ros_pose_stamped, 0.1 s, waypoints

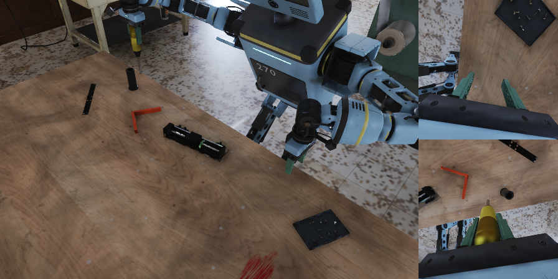R 411 -518 287, 0 0 -100, 0 -100 0, 35. L 398 290 121, 0 1 -100, 100 0 0, 61. Base. Camera 1092 565 879, -53 -50 -68, -70 72 1
right_pose: {position: {x: 0.4108, y: -0.5178, z: 0.2872}, orientation: {x: 1.000, y: -0.001, z: 0.000, w: 0.001}}
right_gripper: {position: 0.0351}
left_pose: {position: {x: 0.3981, y: 0.2898, z: 0.1208}, orientation: {x: -0.708, y: -0.707, z: -0.001, w: 0.003}}
left_gripper: {position: 0.0615}
base: {forward: 0.0000, left: 0.0000, turn_left: 0.000}

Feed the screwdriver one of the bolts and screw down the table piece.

right_pose: {position: {x: 0.4106, y: -0.5183, z: 0.2881}, orientation: {x: 1.000, y: 0.004, z: 0.002, w: -0.001}}
right_gripper: {position: 0.0251}
left_pose: {position: {x: 0.3985, y: 0.2890, z: 0.1210}, orientation: {x: -0.708, y: -0.707, z: 0.002, w: 0.002}}
base: {forward: 0.0000, left: 0.0209, turn_left: 0.000}
